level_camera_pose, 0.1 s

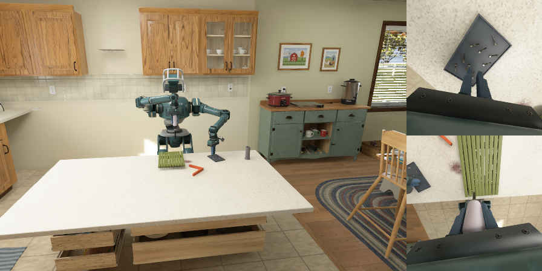R -234 494 2043, -1 100 0, -95 -1 -30, 33. L 86 764 2038, 0 100 0, -62 0 -78, 11. Base. Camera 1568, 0 29 96, 100 0 0
R441623761499600500405499470033 L522691759500600500438500422011 B500500500

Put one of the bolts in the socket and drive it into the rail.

R447623762500600500405500469001 L522691760500600500438500422011
